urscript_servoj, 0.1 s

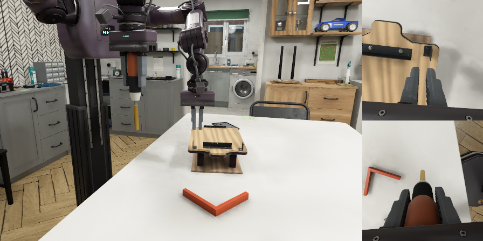R joints 119 41 -123 91 -77 21 35, 530 -270 328, 0 0 -100, -98 -19 0, 34. L joints 90 1 -116 63 -66 11 -81, 540 -3 158, 0 1 -100, -82 -57 -1, 10. Torso joints 817. Base. Camera 1022 -712 395, -60 76 -25, 79 62 1
servoj([2.0782, 0.7165, -2.1422, 1.5860, -1.3431, 0.3639, 0.6082]) # right
rq_move(175) # right
servoj([1.5764, 0.0258, -2.0310, 1.1076, -1.1549, 0.1969, -1.4165]) # left
rq_move(233) # left
set_torso([0.817])
set_base([0.000, 0.000, 0.0000])

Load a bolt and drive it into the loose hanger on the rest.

servoj([2.0767, 0.6938, -2.1363, 1.5807, -1.3490, 0.3672, 0.6211]) # right
rq_move(254) # right
servoj([1.5768, 0.0469, -2.0308, 1.1205, -1.1472, 0.1956, -1.4227]) # left
rq_move(232) # left
set_base([0.006, 0.033, 0.0802])
